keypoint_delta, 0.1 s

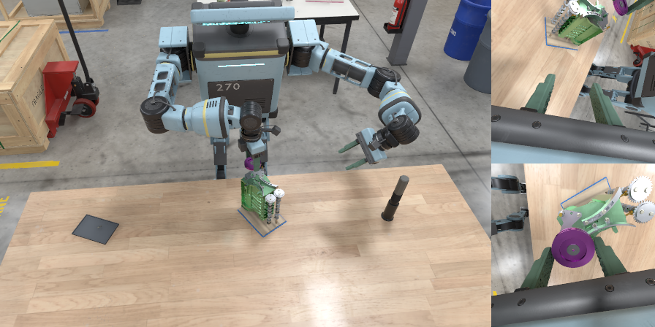R 21 934 909, 4 100 1, 38 -1 -93, 59. L 339 891 877, -69 72 10, -32 -43 84, 52. Base. Camera 1191, 0 72 69, 100 0 0

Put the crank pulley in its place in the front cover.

R503516500497499490490501508 L530494495532534500539521496
